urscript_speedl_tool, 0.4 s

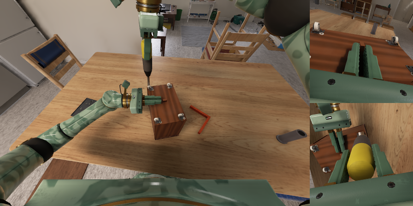R -31 198 371, -10 100 -1, -13 0 99, 37. L 16 369 285, 100 3 5, 5 0 -100, 9. Base. Head 0 54. Camera 563, 0 81 59, 100 0 0

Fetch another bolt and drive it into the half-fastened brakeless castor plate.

speedl(in_tool([0.000, 0.000, 0.000, 0.00, 0.00, 0.00]), a=5) # right
rq_move(255) # right
speedl(in_tool([0.000, 0.000, 0.000, 0.00, 0.00, 0.00]), a=5) # left
rq_move(233) # left
set_base([0.000, 0.000, 0.000])
set_head([0.00, 0.00])
